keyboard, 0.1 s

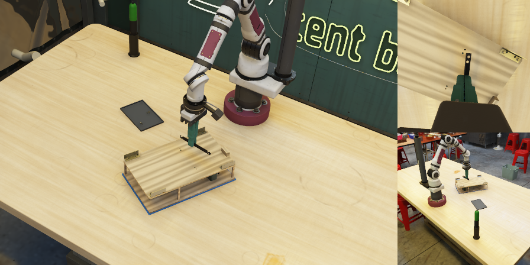R 43 1174 1287, 0 100 1, 62 -1 78, 0. Camera 1301, 4 66 75, 100 -5 0

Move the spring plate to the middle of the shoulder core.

> a5 f6 s3 e6
